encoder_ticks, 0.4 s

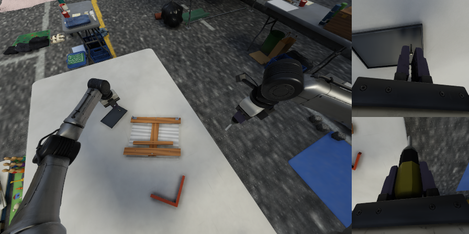R joints 93 57 -82 122 97 -98 36, 431 -250 294, 0 0 -100, 50 -87 0, 32. L joints 55 35 -47 58 55 -91 54, 637 386 51, -1 1 -100, 66 -75 -1, 9. Torso joints 303. Base. Head 0 62. Camera 224 0 673, 47 0 -88, 0 -100 0
3107,2694,1115,3436,3153,933,2459,32,2674,2443,1511,2709,2677,1007,2657,9,303,0,0,2048,2047,2754

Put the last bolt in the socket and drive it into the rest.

3107,2694,1116,3436,3153,933,2459,0,2679,2441,1511,2700,2677,1006,2782,9,304,0,0,2048,2046,2753
